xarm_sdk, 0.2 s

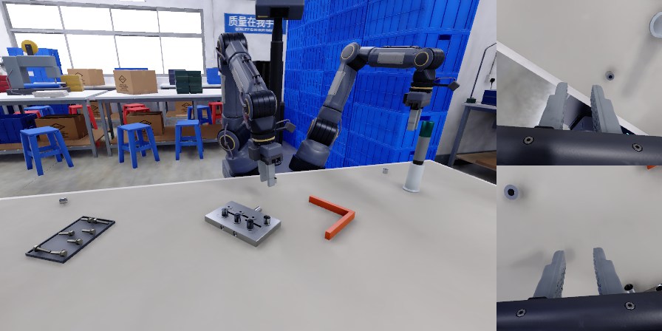R 414 -165 55, -2 12 -99, 96 27 1, 30. L 332 401 172, 1 0 -100, 50 -86 1, 25. Base. Camera 1078 -380 369, -91 21 -36, 23 97 0
right.set_servo_cartesian([413.7, -164.5, 55.1, 179.5, -7.1, 105.6])
right.set_gripper_position(234)
left.set_servo_cartesian([331.9, 400.9, 172.2, 179.6, -0.2, 30.3])
left.set_gripper_position(197)
base.move(0.0, 0.0, 0.0)

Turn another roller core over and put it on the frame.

right.set_servo_cartesian([368.4, -139.9, 52.5, 179.9, -23.6, 105.0])
left.set_servo_cartesian([332.0, 400.6, 172.5, 179.6, -0.3, 30.3])
